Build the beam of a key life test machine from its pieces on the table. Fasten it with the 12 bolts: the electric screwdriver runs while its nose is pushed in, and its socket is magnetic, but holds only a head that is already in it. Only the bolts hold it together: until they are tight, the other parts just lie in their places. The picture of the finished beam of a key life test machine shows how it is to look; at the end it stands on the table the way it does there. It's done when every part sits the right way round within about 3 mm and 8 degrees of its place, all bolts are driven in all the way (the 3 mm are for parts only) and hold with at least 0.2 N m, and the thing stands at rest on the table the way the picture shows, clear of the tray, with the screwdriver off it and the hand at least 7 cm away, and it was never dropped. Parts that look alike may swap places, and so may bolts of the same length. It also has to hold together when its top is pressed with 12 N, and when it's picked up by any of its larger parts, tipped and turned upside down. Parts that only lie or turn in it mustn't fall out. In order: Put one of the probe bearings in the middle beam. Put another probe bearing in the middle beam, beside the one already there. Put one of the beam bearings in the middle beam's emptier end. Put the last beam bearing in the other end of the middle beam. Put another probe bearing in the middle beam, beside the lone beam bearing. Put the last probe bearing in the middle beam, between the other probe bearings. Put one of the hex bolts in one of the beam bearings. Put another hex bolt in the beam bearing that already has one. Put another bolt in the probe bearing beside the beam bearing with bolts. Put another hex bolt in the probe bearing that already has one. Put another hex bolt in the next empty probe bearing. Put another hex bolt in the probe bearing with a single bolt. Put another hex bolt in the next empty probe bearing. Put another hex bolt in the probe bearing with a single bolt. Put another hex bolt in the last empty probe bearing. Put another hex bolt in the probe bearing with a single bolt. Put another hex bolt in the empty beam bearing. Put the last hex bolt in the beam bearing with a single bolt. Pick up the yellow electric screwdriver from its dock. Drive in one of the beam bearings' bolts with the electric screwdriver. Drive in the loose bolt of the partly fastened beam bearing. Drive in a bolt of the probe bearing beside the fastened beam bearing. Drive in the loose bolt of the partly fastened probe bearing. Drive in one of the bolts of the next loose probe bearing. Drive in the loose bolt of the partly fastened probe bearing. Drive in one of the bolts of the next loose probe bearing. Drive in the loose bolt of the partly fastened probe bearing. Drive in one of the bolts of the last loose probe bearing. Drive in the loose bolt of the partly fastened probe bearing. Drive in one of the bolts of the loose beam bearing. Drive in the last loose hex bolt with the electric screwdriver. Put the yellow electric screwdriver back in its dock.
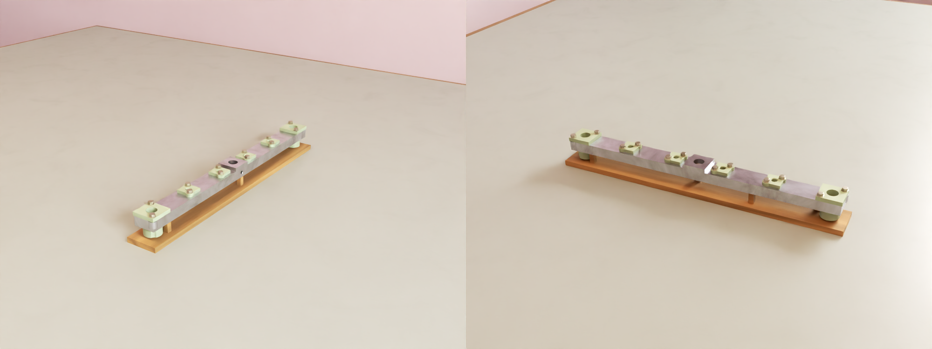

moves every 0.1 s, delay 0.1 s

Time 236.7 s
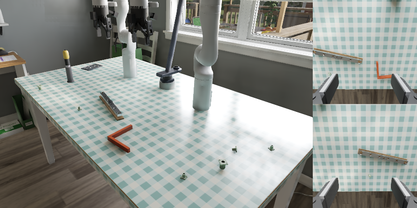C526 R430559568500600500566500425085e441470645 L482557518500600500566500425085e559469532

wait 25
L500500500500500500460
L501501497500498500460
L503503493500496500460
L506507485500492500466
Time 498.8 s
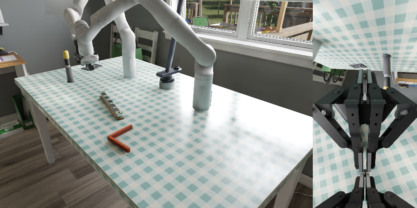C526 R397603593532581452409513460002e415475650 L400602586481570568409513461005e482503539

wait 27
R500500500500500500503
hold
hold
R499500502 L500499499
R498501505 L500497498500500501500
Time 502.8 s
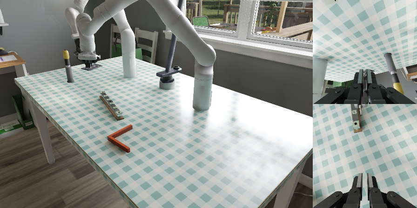C526 R389606617527587459406514468008e416475655 L404600579480579558402485486005e489496539

R485503547508504502500 L510509492485519514500
R485504547508504502500 L509510492485519513500
R485504547508504503500 L509510493486519512500
R486505547508504503500 L510511493485519511500
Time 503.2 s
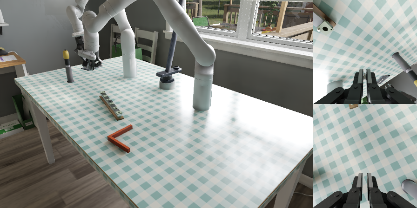C526 R383608637522592467404514475008e417475659 L408604576478585547408466519005e493493543

R487505547508505502500 L509512494485520511500
R486505548508505502500e495502502 L509512495485520510500
R485505548508504503500 L508513494485520509500
R486505546508504503500 L508512494485521508500
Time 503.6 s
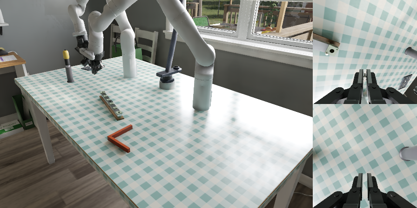C526 R377610657516596476402512483008e414475661 L412609573476591535424460552005e496491546

R487506547508505503500 L508513495485521507500
R488507548508505503500 L508513496485521507500
R488510547507505504500 L507513497485522506500
R487514547507504504500 L508513496485522505500
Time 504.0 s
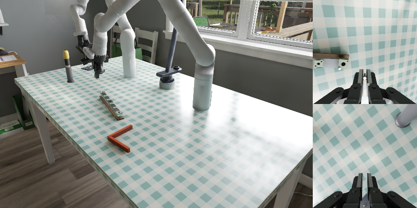C526 R372612677510598485401509491008e411477664 L416615571476594522450468580005e497491550

R489519544507505503500 L507514497485522504500
R490522541507505504500 L507515497485521504500
R492526535507505504500 L504516497485520503500
R494530528506504504500 L503515497487519502500
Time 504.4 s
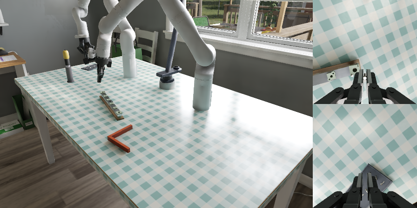C526 R367621695505600494400505499008e402482670 L418621569475596510480485597005e497492555

R496529519505503503500 L502515498489516501500
R497526512504502503500 L501513499492511501500
R498519505503501502500 L502509500495507500500
R500512503 L501506499
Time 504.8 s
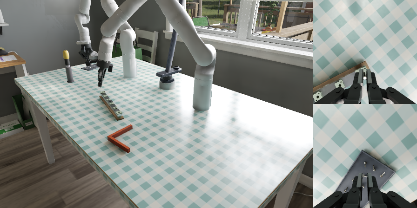C526 R366633703501600500400501503008e395487675 L419627568475597501501499600005e496494560

R500505500 L500504499499501500500
hold
hold
hold
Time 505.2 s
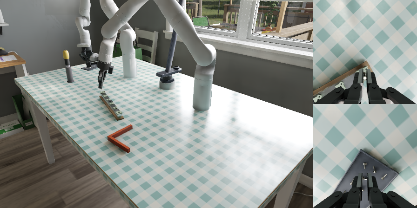C526 R366635703501600501400501504008e394487675 L419628568475597500503501600005e495495560

hold
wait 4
R500500500500501500500
hold
hold
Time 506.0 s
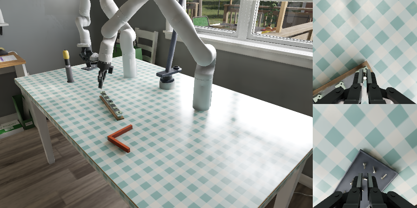C526 R366635703501600501400500504008e394487675 L419628568475597500503501600005e495495560

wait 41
R500501500501499500500
R500504499505499500500 L498502501
R500508497508499500500 L496504501500500499500
R500510497508498500500 L495507501
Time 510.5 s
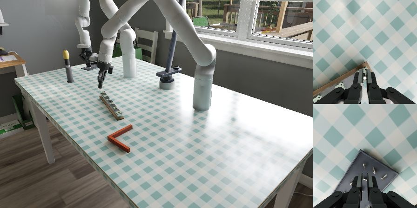C526 R366636703500600507400500503008e392488671 L418629568475597500503501600005e494496561

R501509499507498499500 L495506501501500499500
R501507499 L498505501
R500506499501500500500 L500504500
R499505501 L501502500500501499500
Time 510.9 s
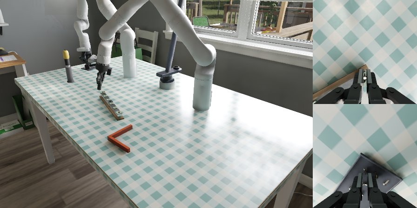C526 R366640702501599513400501502008e388490667 L417631569476597501503500600005e492498560

R500505501 L501502500
R500504500 L501500500500500498500
L501501500500500496500
R501502500 L500501499500500493500
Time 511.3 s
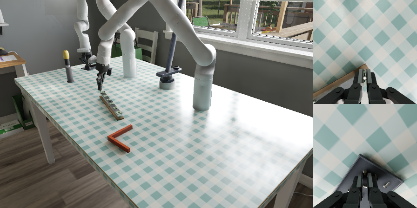C526 R366641702501599513400500502008e388490667 L418631569479598501504500600005e491498560

L499502499500500490500
L497502500499500487500
L497503500499500487500e477523494
L496503500500500490500
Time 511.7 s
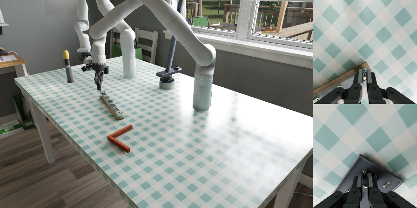C526 R366641702500599513400500502008e388490668 L417631569496600500504500600005e483506559

L497502500500500493500
L499502500
hold
hold
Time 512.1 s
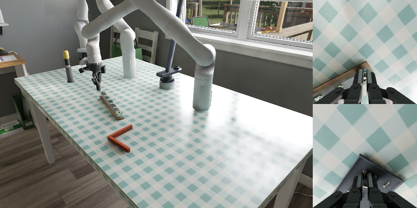C526 R366641702500599513400500502008e388490668 L416631568502600500504500600005e480509557

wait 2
R501502500500500500495
L500500500
L500499501500500502500
R500502500500500500495 L501498501500500506500
L502497502501500510500
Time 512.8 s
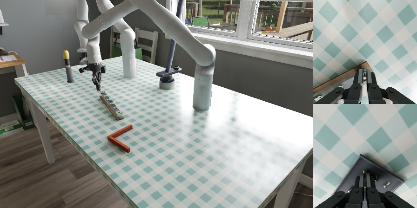C526 R366641702500599513400500502002e388490668 L416631568502600500504500600005e480509558

L501497501501500513500e522478506
L501498500500500514500
L502499500500499512500
L502499500500500510500
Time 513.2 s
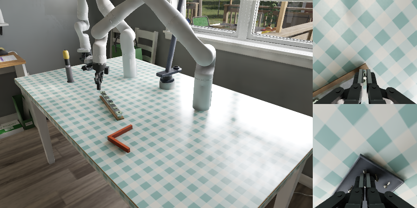C526 R366641702500599513400500501002e388490668 L417631569483599501504500600005e490499560

L501500500
L501501500
L501501500
L501502500500500498500
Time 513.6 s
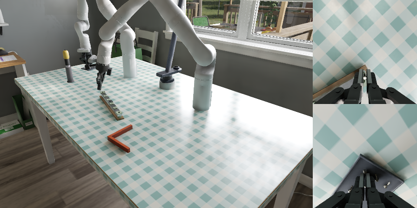C526 R366641702500599513400500501002e388490668 L417631569476597501504500600005e492498560

L501502500
L501501499500500497500
L501501499500500494500
L499502500500500490500
